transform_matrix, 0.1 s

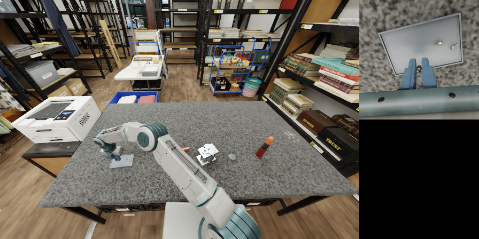R 418 573 52, 3 0 -100, 2 -100 0, 8. Base. Camera 8 153 766, 75 2 -66, 3 -100 0
matrix: 0.999 0.017 0.029 0.418 0.017 -1.000 0.002 0.573 0.029 -0.002 -1.000 0.052; gripper: 0.008
base: 0.000 0.000 0.000

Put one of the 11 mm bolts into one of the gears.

matrix: 0.976 -0.199 0.089 0.420 -0.199 -0.980 -0.018 0.544 0.090 0.000 -0.996 0.065; gripper: 0.000
